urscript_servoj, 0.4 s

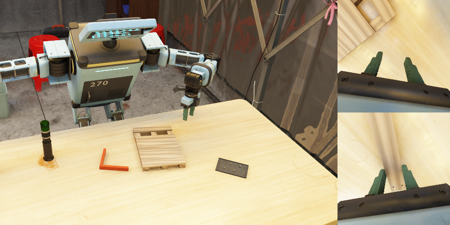R joints 109 91 -90 84 92 -78 110, 392 -651 48, 0 0 -100, -89 45 0, 38. L joints 106 71 -71 125 88 -96 83, 416 330 123, 0 -1 -100, -51 86 -1, 52. Torso joints 354. Base. Camera 1783 -512 1150, -74 40 -54, 42 90 9
servoj([1.8970, 1.5875, -1.5698, 1.4705, 1.5977, -1.3592, 1.9227]) # right
rq_move(168) # right
servoj([1.8455, 1.2365, -1.2464, 2.1763, 1.5410, -1.6758, 1.4550]) # left
rq_move(135) # left
set_torso([0.354])
set_base([0.000, 0.000, 0.0000])

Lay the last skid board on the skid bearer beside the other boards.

servoj([1.9342, 1.3817, -1.5345, 1.2728, 1.5784, -1.4372, 1.6366]) # right
rq_move(191) # right
servoj([1.8441, 1.2379, -1.2470, 2.1775, 1.5402, -1.6740, 1.4547]) # left
